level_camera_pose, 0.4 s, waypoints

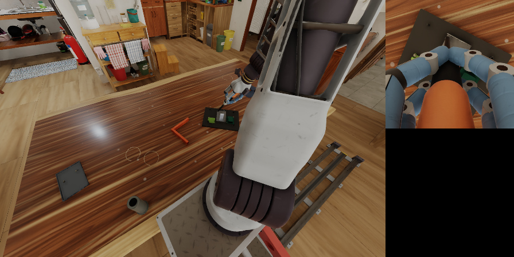R 204 444 587, -27 92 27, 93 19 31, 0, tips 20 -6 145, 18 5 145, -18 4 145, -18 -9 146. Base. Head -34 50. Camera 1339, 0 77 64, 100 0 0
R551611397473592527593519531000t500500500i500500500m500500500r500500500 B500500500 E500500

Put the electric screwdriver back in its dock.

R552610395471591528593520531000t498509496i500485491m500486493r500515493 E503500
